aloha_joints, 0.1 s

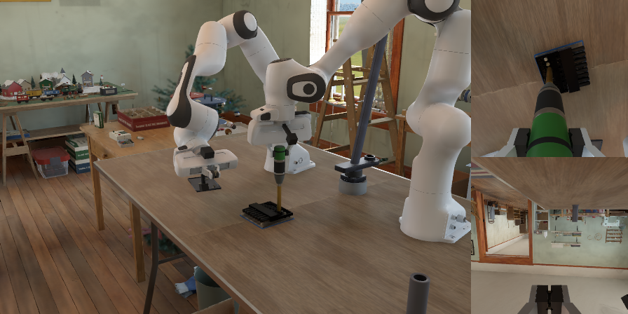R joints -19 32 41 125 95 48 -153, 563 -31 167, 10 96 -26, -99 10 -1, 3. L joints 28 -8 19 146 4 42 -61, 363 34 219, 0 0 -100, 97 -26 0, 35. Camera 1202 1146 635, -50 -82 -30, -85 52 -2
[0.497, -0.136, 0.327, 2.543, 0.066, 0.732, -1.057, 0.44, -0.332, 0.551, 0.714, 2.186, 1.653, 0.842, -2.676, 0.03]

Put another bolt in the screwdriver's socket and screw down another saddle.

[0.497, -0.137, 0.328, 2.541, 0.064, 0.737, -1.056, 0.00, -0.331, 0.551, 0.714, 2.186, 1.653, 0.842, -2.676, 0.00]
